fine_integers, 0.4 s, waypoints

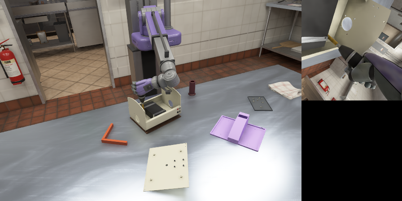R 557 -302 172, -93 -33 -18, 37 -89 -26, 0, tips 37 65 102, 19 31 75, 6 29 74, -8 26 68, -19 28 64. Base. Camera 1535 -523 711, -81 26 -53, 34 94 -6
55712,-30180,17159,22720,7142,-19801,0,3666,6535,10179,1886,3114,7515,578,2919,7409,-829,2600,6835,-1919,2818,6436,0,0,0

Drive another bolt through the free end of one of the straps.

55668,-30187,16957,22813,7189,-19692,0,3404,7522,9622,1909,3011,5217,599,2954,7310,-929,2900,5335,-1719,2905,6426,25,3,0
